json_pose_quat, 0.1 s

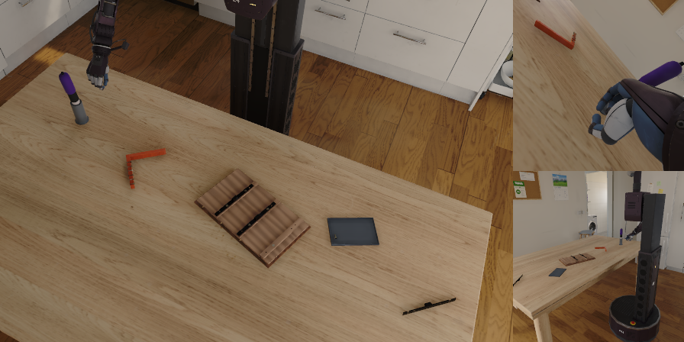R 329 -451 72, 15 4 -99, 95 27 16, 1, tips 14 30 90, 15 50 92, 6 37 62, -8 34 56, -18 33 50. Base. Camera 1264 514 1208, -58 -22 -79, -41 91 6
{"arm": {"position": [0.329, -0.451, 0.072], "rotation": [0.047, 0.600, 0.796, 0.063], "gripper": 0.001, "thumb": [0.014, 0.030, 0.090], "index": [0.015, 0.050, 0.092], "middle": [0.006, 0.037, 0.062], "ring": [-0.008, 0.034, 0.056], "little": [-0.018, 0.033, 0.050]}, "base": [0.000, 0.000, 0.000]}

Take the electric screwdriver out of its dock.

{"arm": {"position": [0.329, -0.450, 0.072], "thumb": [0.014, 0.029, 0.090], "index": [0.015, 0.050, 0.091], "ring": [-0.008, 0.034, 0.055], "little": [-0.017, 0.033, 0.050]}, "base": [0.000, 0.000, -0.001]}
